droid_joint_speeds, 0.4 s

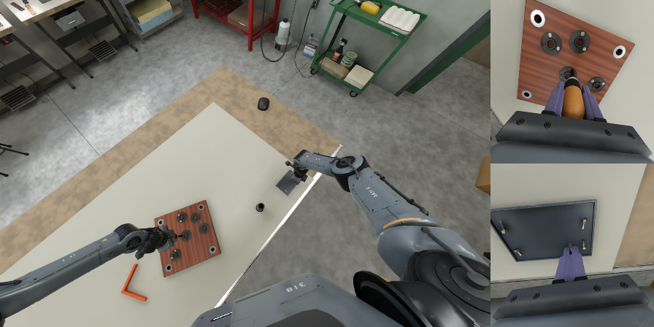R joints 48 28 -118 39 -42 4 -102, 372 -413 18, -16 -12 -98, 58 -81 0, 3. L joints 63 59 -123 106 -38 -27 51, 277 331 160, 0 1 -100, 98 21 1, 31. Torso joints 675. Base. Camera 213 -17 1022, 35 -11 -93, -30 -95 0

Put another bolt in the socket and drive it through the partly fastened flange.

[0.00, 0.00, 0.00, 0.01, 0.00, 0.00, 0.00, 1.00, -0.02, -0.01, 0.00, -0.02, 0.02, 0.00, -0.01, 1.00, 0.000, 0.000, 0.000, 0.000]
